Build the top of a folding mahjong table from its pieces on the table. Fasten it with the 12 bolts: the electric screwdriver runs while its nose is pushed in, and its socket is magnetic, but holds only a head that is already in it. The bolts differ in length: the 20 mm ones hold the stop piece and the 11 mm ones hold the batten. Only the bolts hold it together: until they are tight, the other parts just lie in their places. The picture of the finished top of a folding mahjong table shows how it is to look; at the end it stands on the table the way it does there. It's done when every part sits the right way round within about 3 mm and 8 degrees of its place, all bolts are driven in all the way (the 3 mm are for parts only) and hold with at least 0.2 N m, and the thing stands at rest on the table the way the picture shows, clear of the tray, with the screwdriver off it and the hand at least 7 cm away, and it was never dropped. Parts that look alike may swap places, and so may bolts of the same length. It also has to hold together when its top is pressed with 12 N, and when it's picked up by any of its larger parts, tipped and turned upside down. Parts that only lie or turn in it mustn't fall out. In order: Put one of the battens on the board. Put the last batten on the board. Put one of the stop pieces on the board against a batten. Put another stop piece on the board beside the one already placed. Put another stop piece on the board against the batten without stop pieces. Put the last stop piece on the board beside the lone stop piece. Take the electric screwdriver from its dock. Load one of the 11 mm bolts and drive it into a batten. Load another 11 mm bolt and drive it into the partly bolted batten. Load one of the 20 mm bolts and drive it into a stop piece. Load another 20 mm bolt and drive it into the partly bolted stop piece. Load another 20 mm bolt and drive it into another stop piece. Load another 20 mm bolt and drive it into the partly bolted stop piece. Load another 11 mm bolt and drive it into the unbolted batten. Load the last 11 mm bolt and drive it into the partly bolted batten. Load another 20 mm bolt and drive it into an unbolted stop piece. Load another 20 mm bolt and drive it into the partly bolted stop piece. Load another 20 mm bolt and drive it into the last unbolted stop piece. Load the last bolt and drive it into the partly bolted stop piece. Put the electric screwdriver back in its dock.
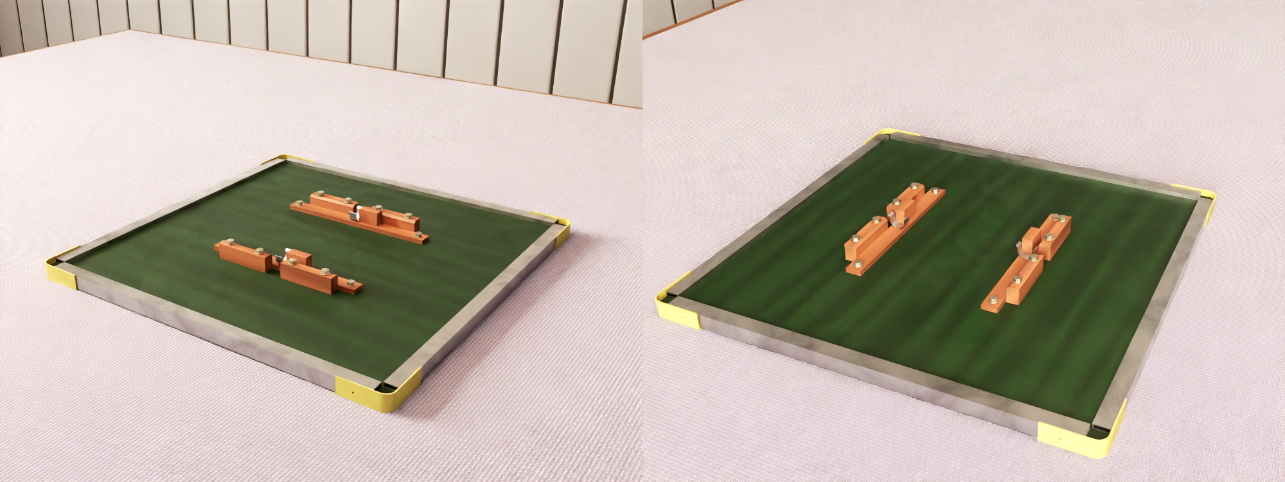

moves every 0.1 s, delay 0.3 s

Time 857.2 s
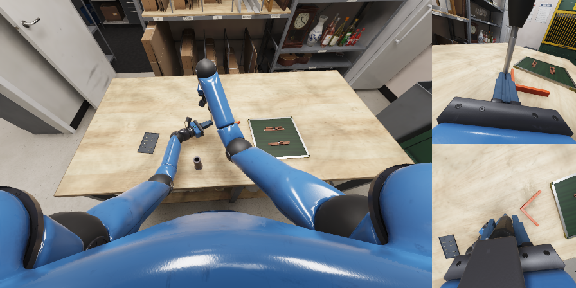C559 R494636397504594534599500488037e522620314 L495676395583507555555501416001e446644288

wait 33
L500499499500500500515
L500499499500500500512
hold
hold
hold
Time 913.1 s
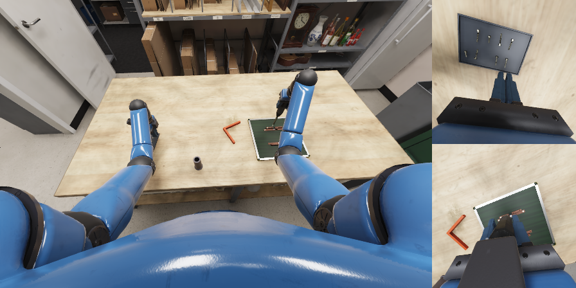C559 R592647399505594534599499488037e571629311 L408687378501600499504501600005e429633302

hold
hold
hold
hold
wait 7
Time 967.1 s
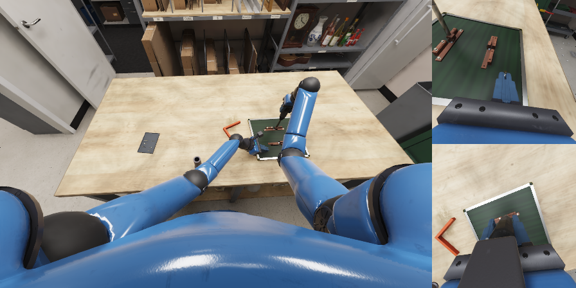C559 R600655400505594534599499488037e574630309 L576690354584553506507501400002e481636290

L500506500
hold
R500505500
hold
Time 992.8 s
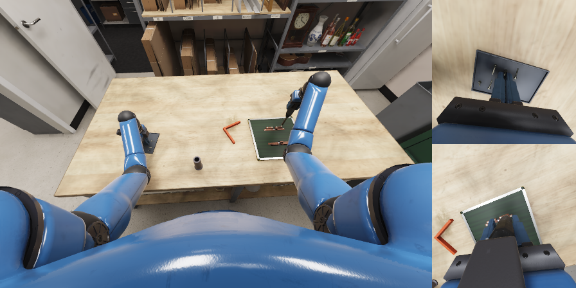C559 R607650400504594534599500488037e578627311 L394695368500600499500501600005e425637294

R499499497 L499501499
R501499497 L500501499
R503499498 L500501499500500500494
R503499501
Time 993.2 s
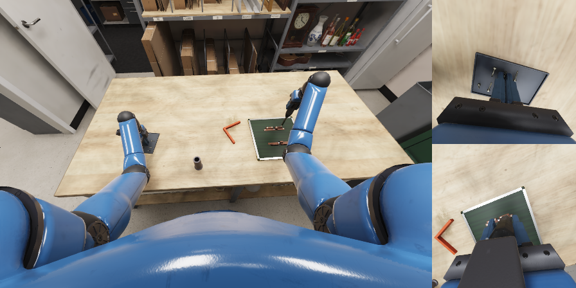C559 R607650400505594534599499488037e578627311 L393695368500600499500501600005e424637295

R501499502
R499499502
R498498501
R498498499
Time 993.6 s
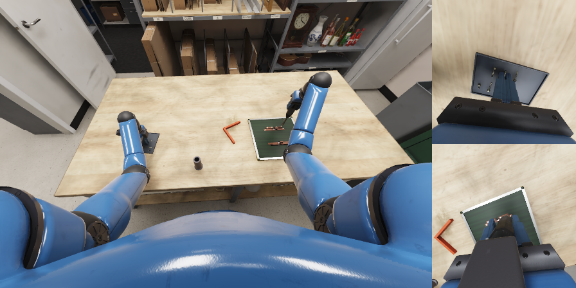C559 R608650400504594534599500488037e578627311 L393695368500600500500500600002e424637295

R499499498
hold
R500500499
hold
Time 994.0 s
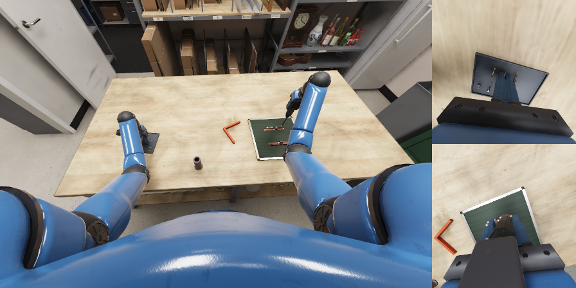C559 R607650400505594534599499488037e578626312 L393695368500600500500500600002e424637295

hold
hold
hold
hold
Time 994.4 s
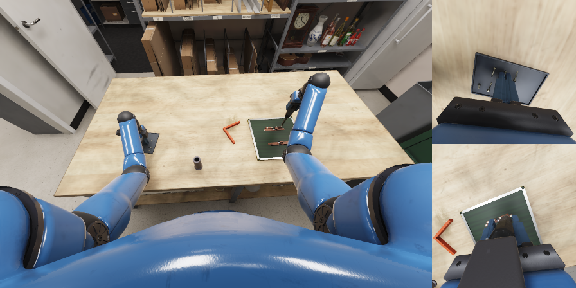C559 R607651400504594534599499488037e578627311 L393695368500600500500500600002e424637295

hold
hold
hold
hold
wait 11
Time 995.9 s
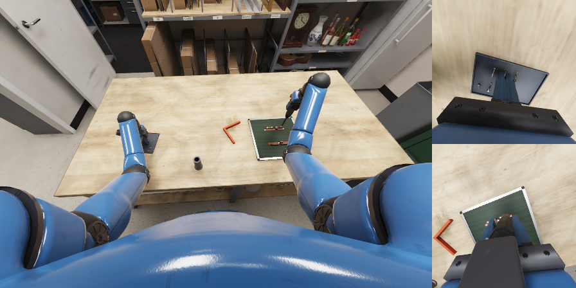C559 R607651400504594534599500488037e578627311 L393695368500600500500500600002e424637295

R499499500
R499502500
R500503499
R500502499
R500501500
R499501500
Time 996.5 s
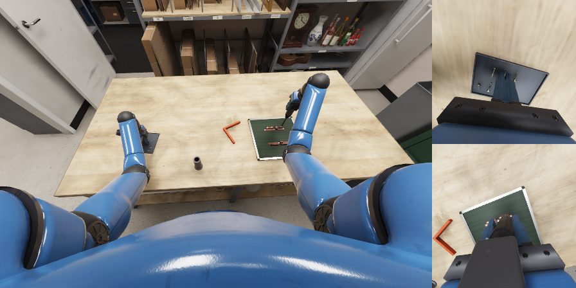C559 R607652400505594534599499488037e578627311 L393695368500600500500500600002e424637295

hold
R498498501
hold
R498498499
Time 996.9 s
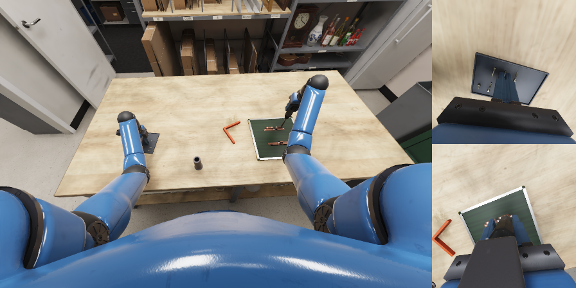C559 R607653400505594534599499488037e578628311 L393695368500600500500500600002e424637295

R499498497
R501499497
R502499498
R502499500
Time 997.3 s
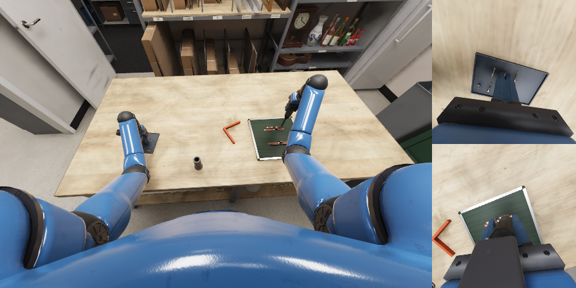C559 R607653400505594534599499488037e577628311 L392695368500600500500500600002e424637294

R501499502
R499499502
hold
R499499500
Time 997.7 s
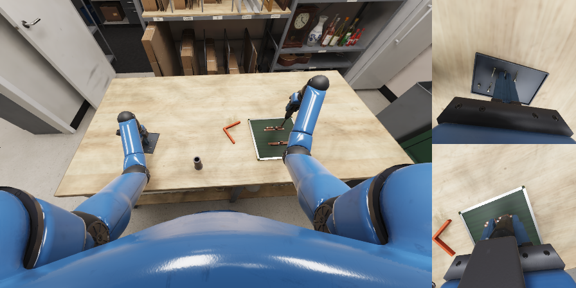C559 R607653400504594534599500488037e578628310 L393695368500600500500500600002e424637295

R499499499
hold
hold
hold
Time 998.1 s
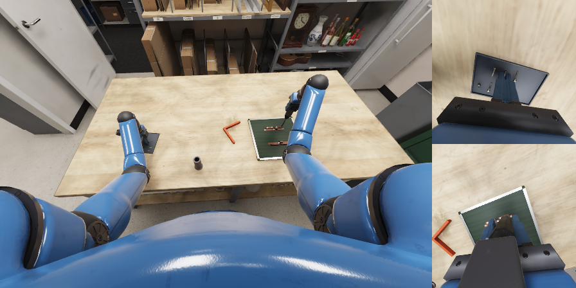C559 R607653400505594533599499488037e578627311 L393695368500600500500500600002e424637295

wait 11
R500500500 L500500500
R500501499 L500497499
R500502499 L501493499501499500500
R500503499 L505487500503498500500
R500504499 L511484501506495500500
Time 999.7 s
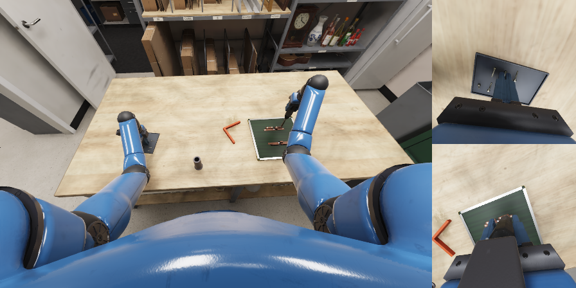C559 R607653400505594534599499488037e578628311 L393695368500600499500501600002e424637295

L522484501510490500500
R500504500 L533485501514485498500
L543487501515482495500
R500504500 L549489501515480491500
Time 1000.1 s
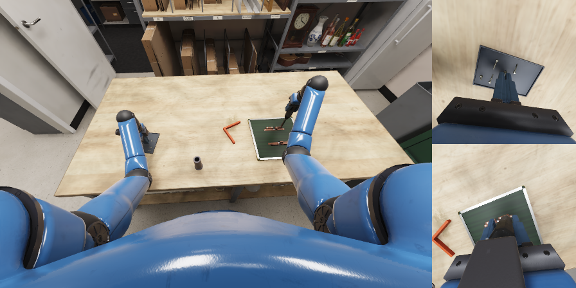C559 R607654400505594534599499488037e578628310 L396689368500600507493493600002e426639292

L552490500514480488500
L553490499512480485500
R499504500 L553490500509481483500
L552490500507482482500
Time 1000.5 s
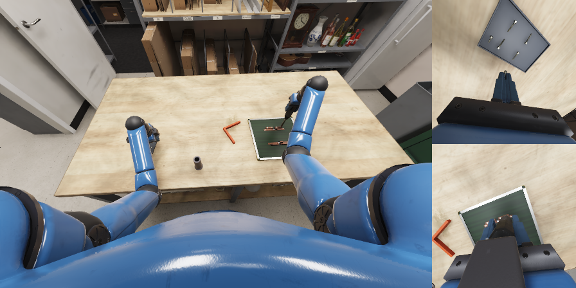C559 R607654400505594534599499488037e578628311 L416684368504595530464473590002e435648279

R500504500 L552490499506483480500
R500504500 L552490498504484478500
L552489498501485477500
L552489497499485477500
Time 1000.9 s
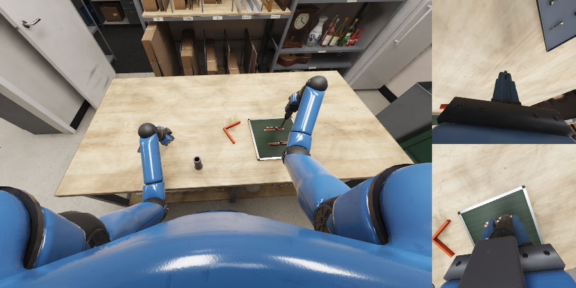C559 R607654400505594534599499488037e578628311 L439679368516588545434476571002e442653268

R500504500 L552489497497486476500
L553490497496487476500
L552491497493487476500
R500504500 L551494496490488475500
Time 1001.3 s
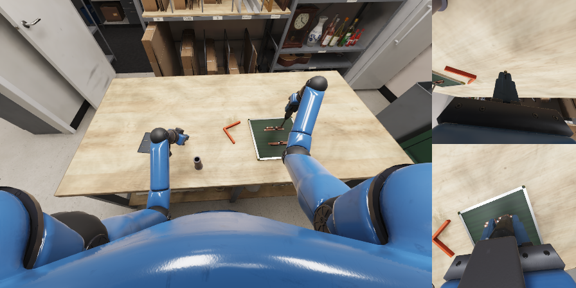C559 R607654400505594534599499488037e578628311 L463675366533579552414502551002e445654261

L551498496487488475500
L551502496485489477500
R500504500 L550506495483490478500
L549509495480489479500
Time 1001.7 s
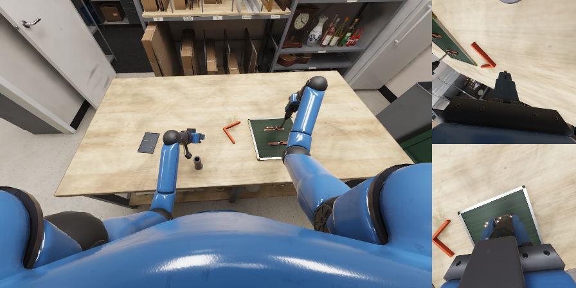C559 R607654400505594534599499488037e578628311 L486671365550570551413540531002e448655259

L548509496478489480500
R500504500 L548509496478490480500
L548509496477489481500
L548510495475489483500
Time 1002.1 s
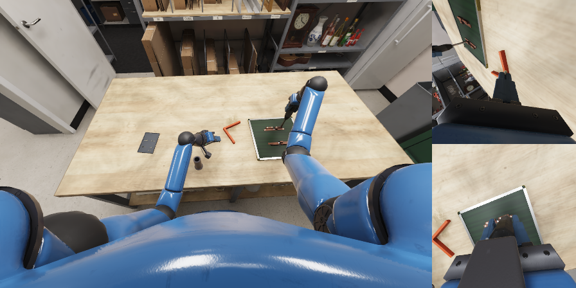C559 R607655400505594534599499488037e578628311 L505673362562564544427568505002e450654261

L547510495473489484500
R500504500 L547510495472489485500
L547509495471489487500
L547508495470489488500
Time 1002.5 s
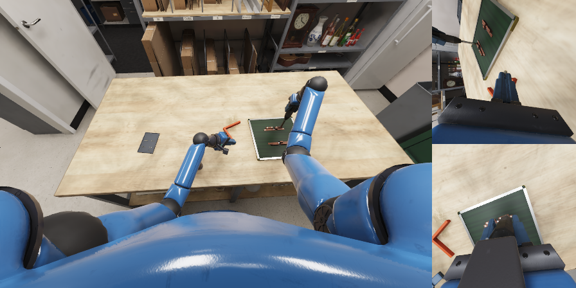C559 R607655400505594534599499488037e578628311 L529678360575558532454580462002e455652267

R499504500 L547509496469488489500
L547510496468488491500
L547510495468488493500
R500504500 L544509496469488495500
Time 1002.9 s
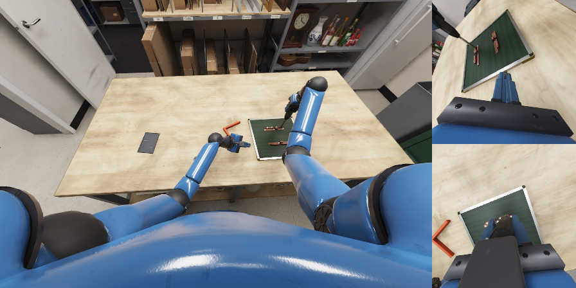C559 R607655400504594534599500488037e578628310 L548681357581555521476564427002e463649275

L536510497473489497500
R500504499 L526511498479492498500
L515511499487495499500
R500504500 L507509500494497500500
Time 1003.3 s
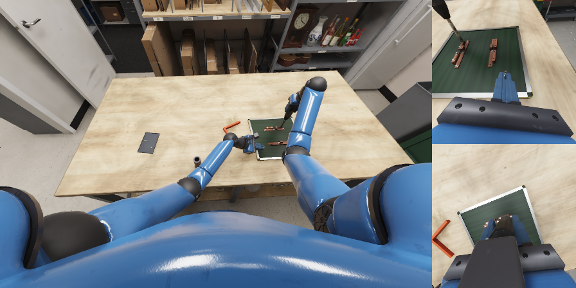C559 R607655400505594534599499488037e578628310 L571686355584553510500518402002e474642284

R500504500 L502506501
L500504500
L500504500
L500504501
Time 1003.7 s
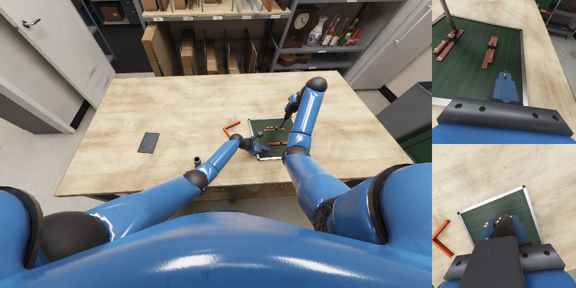C559 R607655400505594534599499488037e578628310 L576690354584553507507501400002e481636289

L500505501
R500505500 L500506501
hold
hold
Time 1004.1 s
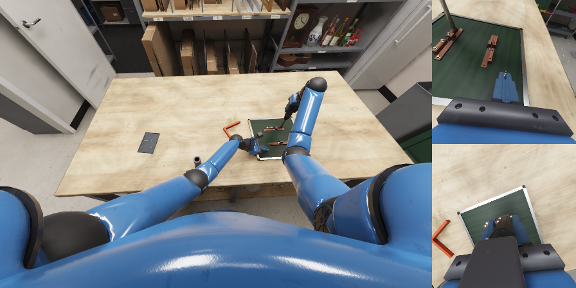C559 R607655400505594534599499488037e578628310 L577691354585553507507501400002e481635290

hold
hold
hold
hold
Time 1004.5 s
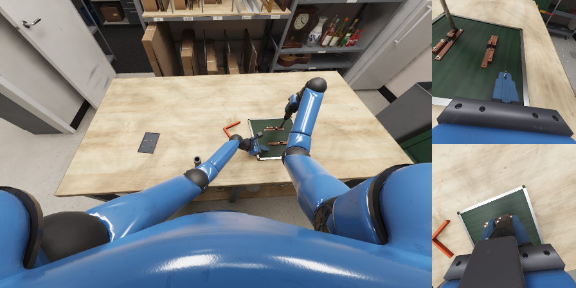C559 R607655400505594535599499488037e578629310 L577691355585552507507501400002e481635291

hold
R500504501499500501500
R500501501
R500499500
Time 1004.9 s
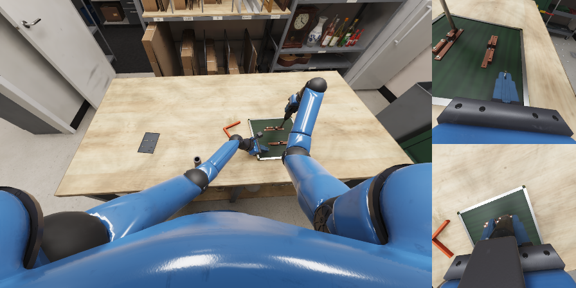C559 R608655400505594535599499488037e578629310 L577691355585552507507501400002e481635291

R500500500
hold
L500506500500500502500
hold
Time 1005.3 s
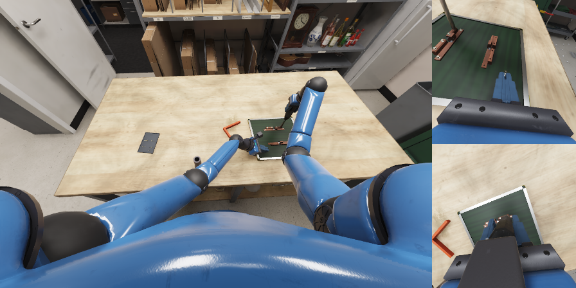C559 R607655400505594534599499488037e578628310 L577691354585552506507501400002e481635290

hold
hold
hold
hold
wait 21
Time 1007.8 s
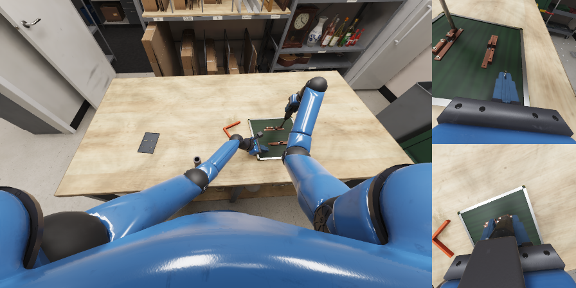C559 R607655400505594534599499488037e578628310 L577691354585553506507501400002e481635291

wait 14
R500499500
R500498500
R500495500
R500489500
R497484499 L499505500
R491482500 L499503500
R481482500 L496499501500499500500
R468484500 L490493504501498498500
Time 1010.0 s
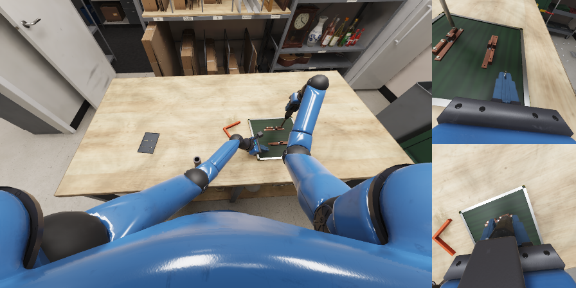C559 R607653400504594534599500489037e578628311 L577691354585553506507501400002e481635291

R458488500 L482488509501498497500
R453489499 L472488513502496495500
R452489498 L464489517502494493500
R453490499 L460491519502494492500
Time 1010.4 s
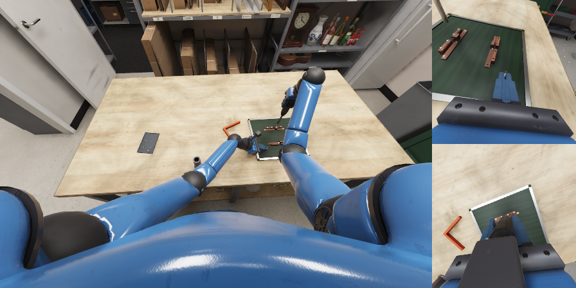C559 R596645399504594534599500488037e574628312 L573689355585552508509501400002e478637288

R453491499 L458492521503494492500
R453492499 L456493522502493492500
R453491499 L456493521502492493500
R453490498 L456493521502492493500
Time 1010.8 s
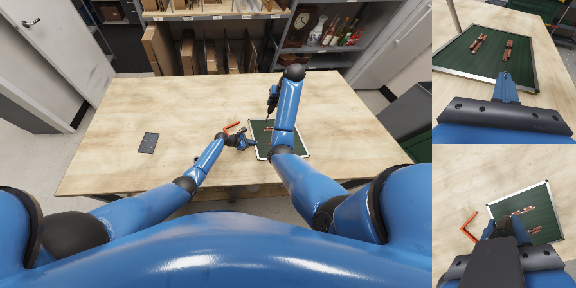C559 R578642400504594534599500488037e565629313 L560685363588544516516503401002e470642285

R453490498 L455493521502492493500
R454490499 L455493521502492494500
R455490499 L456493522502492494500
R454491499 L456493522502492494500
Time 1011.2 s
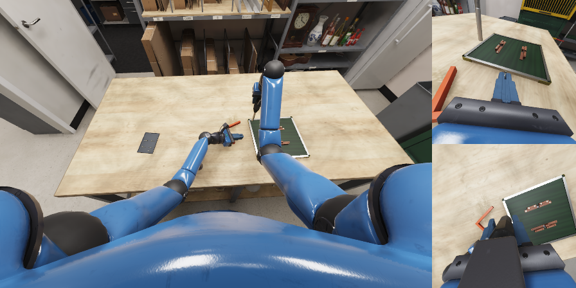C559 R557638399504594534599500488037e554629313 L540682372590533527528503404002e460646283

R453491499 L456493522502492494500
R453491498 L456493522502491494500
R454492498 L457493521502491494500
R454491498 L462493518502492495500
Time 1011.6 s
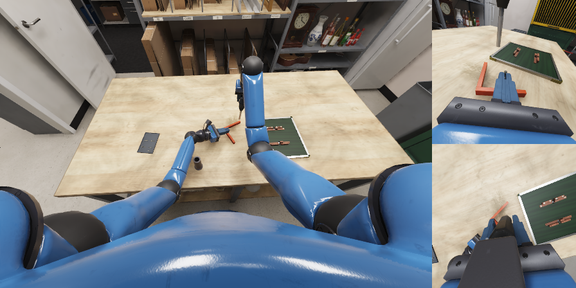C559 R536635399504594534599500488037e544627315 L520679382589523539540503408002e453647283

R455491498 L469494515502494496500
R459493498 L478497511501496497500
R464496498 L488499506
R470498499 L495499502500499500500
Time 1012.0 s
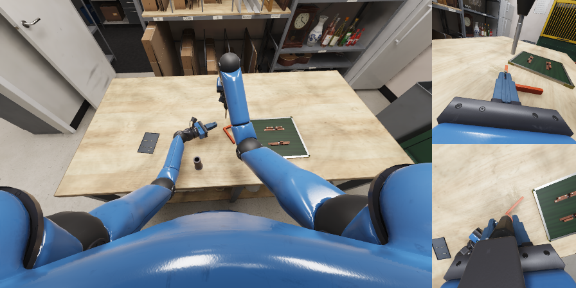C559 R513631398504594534599500488037e533623316 L500676392584513552552501415002e448646285

R477499498
R485499499
R491499499
L501500499
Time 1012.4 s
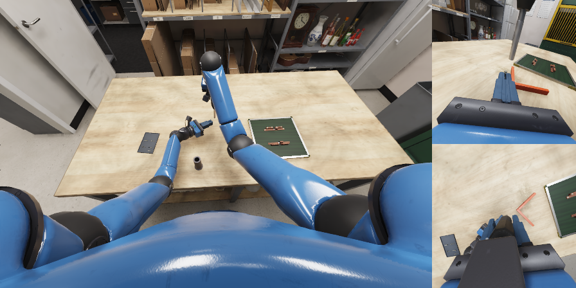C559 R497630398504594534599500488037e524618316 L495676395583511554555500416002e446645287

R499498499
hold
hold
hold
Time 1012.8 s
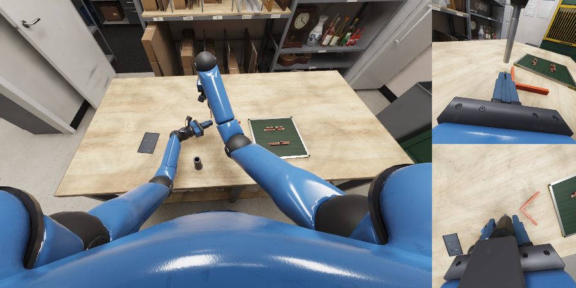C559 R494631398504594534599500488037e522617316 L495676395583511555555500416002e446645287

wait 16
R500496500 L500497500
R500489500e500491500 L500490500e500491500
R500481499e500482499 L500482499e500481500
R500475498e500476499 L500477499e500475500
R500474498e500476499 L500476498e500475500
R500476499e500477499 L500477499e500476500
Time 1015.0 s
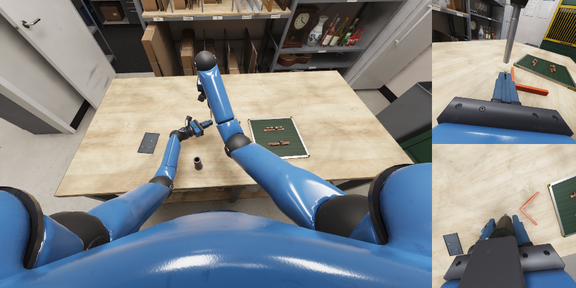C559 R494630398504594534599500488037e521616316 L495675395583511554555500416002e446644287

R500482500e500482499 L500483499e500481500
R500491500 L500492500
L500498500
hold
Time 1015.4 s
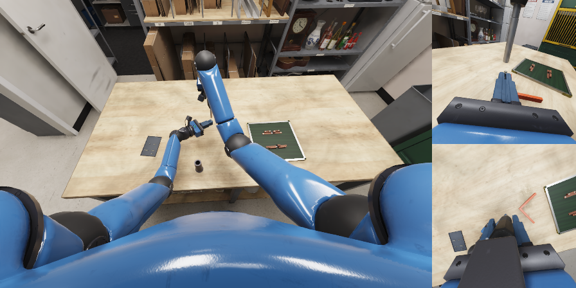C559 R494630398504594534599500488037e521617317 L495675395583511554555500416002e446645287

hold
hold
hold
hold
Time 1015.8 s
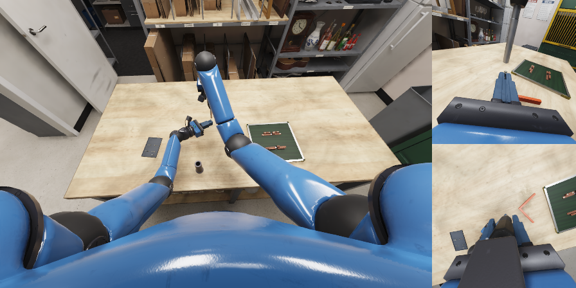C559 R494630398504594534599500488037e521617316 L495675395583512554555500416002e446645287

hold
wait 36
R501503498
R501509496
R501510496
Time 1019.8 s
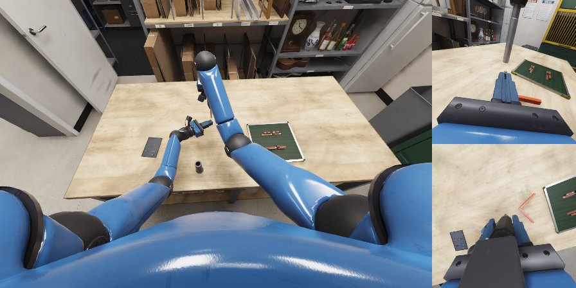C559 R494630398504594534599500488037e521617316 L495675395583511554555500416002e446645287

R500506498
R500503499
R500503499
R500501500 L500499499
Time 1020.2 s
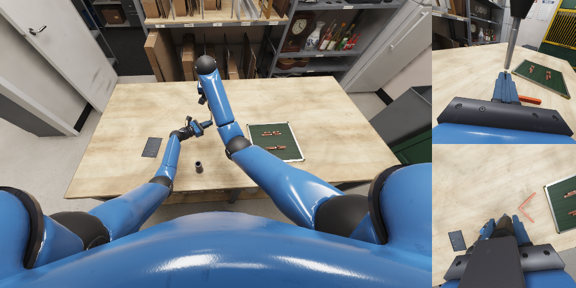C559 R494634397504594534599500488037e522619315 L495675395583511554555500416002e446645287

R499499501
R499499500
R498500498501500500500
R499500497
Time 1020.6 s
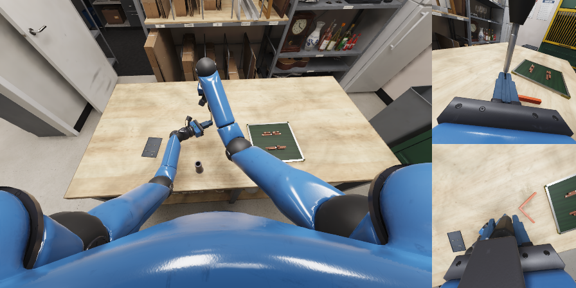C559 R494635397504594534599500488037e522620315 L495676395583512555555500416002e446645286

R501499496
R502499498
R503500500
R502500502
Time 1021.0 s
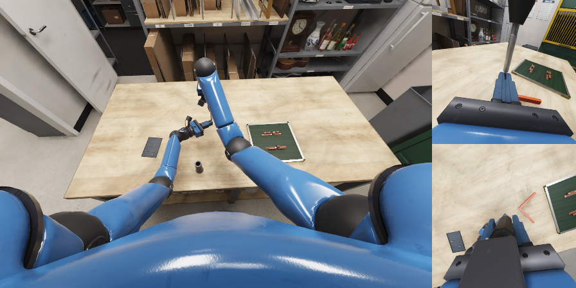C559 R494635397505594534599499488037e522620314 L495676395583512555555500416002e446645286

R499500502 L500498500
R498501501 L500498500501500499500
R499502498
R500503498
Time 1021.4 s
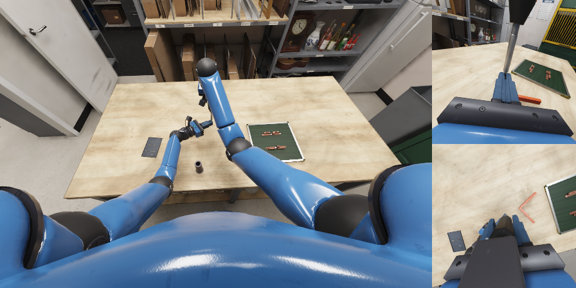C559 R494635397504594534599500488037e522620315 L495675395583512554555500416002e446645287

R500504498
R500504499
hold
hold
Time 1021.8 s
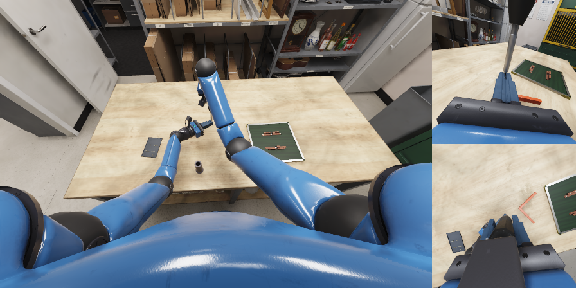C559 R494636397505594534599499488037e522620314 L495676395583511555555501416002e446645287

R500502499
hold
L500497499
R500500499
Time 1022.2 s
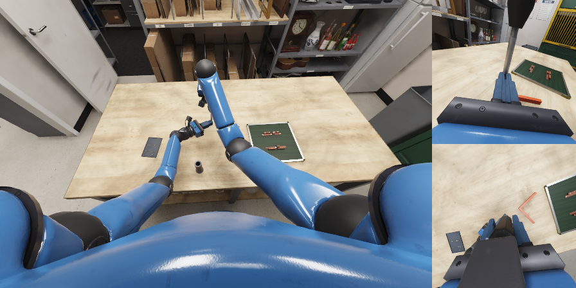C559 R494636397505594534599499488037e522620314 L495676395583512554555501416001e446645287

R500497499
hold
R500499499
hold
